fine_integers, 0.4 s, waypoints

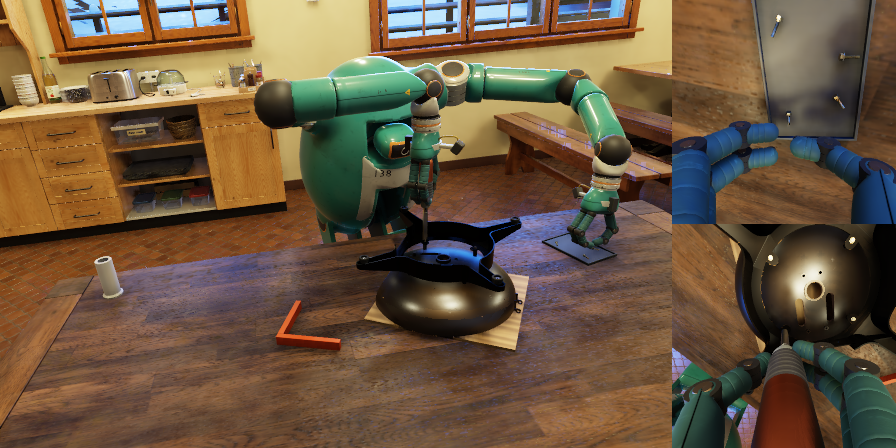R 404 -77 219, 0 0 -100, 55 -83 0, 18, tips 0 -19 146, 12 16 146, -12 17 146. L 528 310 38, 4 -16 -99, 15 98 -15, 9, tips 0 14 129, 12 -13 131, -12 -12 131. Base. Camera 1248 -638 614, -85 34 -41, 41 91 -8
40447,-7733,21857,-30069,-9085,-16,1823,0,-1868,14564,1152,1605,14616,-1151,1724,14635,52781,31003,3776,2216,30729,-2454,937,0,1392,12949,1152,-1270,13085,-1151,-1238,13056,0,0,0

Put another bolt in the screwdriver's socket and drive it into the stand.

40190,-7753,21757,-30057,-9096,-57,296,0,125,13670,1152,314,14116,-1152,-87,13879,52792,31003,3788,2221,30728,-2453,969,0,1470,12942,1152,-1346,13099,-1151,-1225,13063,-17,7,-2
